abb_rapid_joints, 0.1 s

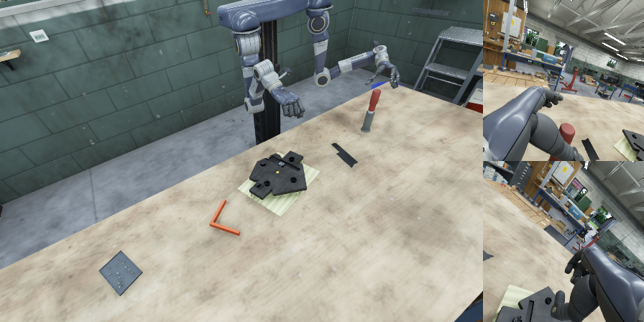R joints 16 7 -3 134 14 -86 -12, 442 -228 278, 33 0 -95, 94 8 33, 21, tips 17 22 107, 17 71 108, 6 44 74, -10 40 66, -21 40 60. L joints 46 14 4 95 80 -94 -14, 445 286 260, 22 -86 -45, -95 -9 -30, 96, tips 15 12 123, 21 -106 124, 4 -106 125, -13 -107 122, -28 -104 102. Torso joints 632. Base. Camera 1068 -764 829, -67 29 -68, 50 86 -12
T_ROB_R: MoveAbsJ [16.0,7.4,-3.1,133.7,13.9,-86.1,-11.7], vmax, fine, tool0;
T_ROB_R: g_MoveTo 20.8;
T_ROB_R: Set_thumb [17.0,21.8,106.6];
T_ROB_R: Set_index [16.7,71.4,108.0];
T_ROB_R: Set_middle [6.4,43.7,73.9];
T_ROB_R: Set_ring [-9.8,40.0,65.8];
T_ROB_R: Set_little [-21.0,39.6,59.7];
T_ROB_L: MoveAbsJ [46.3,13.6,4.3,94.5,79.9,-94.3,-14.0], vmax, fine, tool0;
T_ROB_L: g_MoveTo 96.0;
T_ROB_L: Set_thumb [15.1,12.0,123.1];
T_ROB_L: Set_index [21.1,-106.0,124.1];
T_ROB_L: Set_middle [4.2,-105.9,125.3];
T_ROB_L: Set_ring [-12.9,-106.8,121.9];
T_ROB_L: Set_little [-28.4,-104.2,102.3];
Set_torso [631.8];
Set_base [0.0,0.0,0.0];

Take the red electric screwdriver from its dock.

T_ROB_R: g_MoveTo 21.4;
T_ROB_R: Set_thumb [17.1,21.8,106.6];
T_ROB_R: Set_middle [6.4,43.7,74.0];
T_ROB_R: Set_ring [-9.9,40.1,65.8];
T_ROB_R: Set_little [-21.0,39.9,58.9];
T_ROB_L: MoveAbsJ [45.9,10.3,6.2,84.4,87.3,-92.2,-13.4], vmax, fine, tool0;
T_ROB_L: Set_thumb [14.6,11.8,123.2];
T_ROB_L: Set_index [21.0,-106.0,123.8];
T_ROB_L: Set_middle [4.2,-106.1,125.3];
T_ROB_L: Set_ring [-13.0,-107.0,121.8];
T_ROB_L: Set_little [-28.4,-103.6,102.2];
Set_base [-0.1,-0.2,0.0];
